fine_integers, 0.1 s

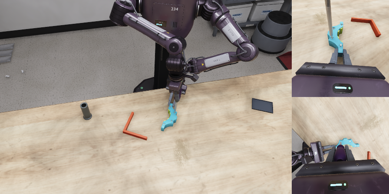R 516 107 188, 3 17 -99, 98 -20 -1, 29. L 456 81 29, 81 -17 -56, -20 -98 1, 15. Base. Camera 1269 66 1108, -61 -10 -79, -16 99 0
51578,10736,18787,-23459,-19067,-1965,2929,45616,8110,2918,26772,-2703,14143,1495,0,0,0

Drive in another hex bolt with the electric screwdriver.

51588,10736,18846,-23457,-19066,-1961,0,45447,8193,2265,27057,-2713,13628,0,1,-6,-1
